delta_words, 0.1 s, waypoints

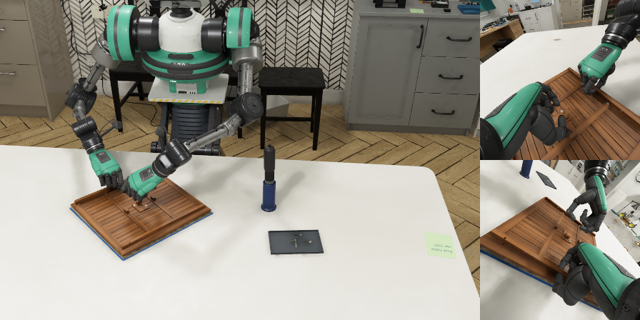R -400 1010 1432, 9 100 -2, 63 -7 -77, 0, tips 17 34 106, 19 55 108, 6 45 63, -10 43 56, -22 42 51. L -306 961 1343, -16 90 41, 91 -3 42, 12, tips 17 -28 107, 18 -66 108, 6 -44 74, -10 -40 66, -21 -39 60. Base. Camera 1027, 0 53 85, 100 0 0

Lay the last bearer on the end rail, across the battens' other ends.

R up 1 tipaway 0 close 1t501505498i501495497m500499501r500500500l501500500 L tipaway 0 open 1t500501500i500500500m500500500r500500499l500500500 B500499500
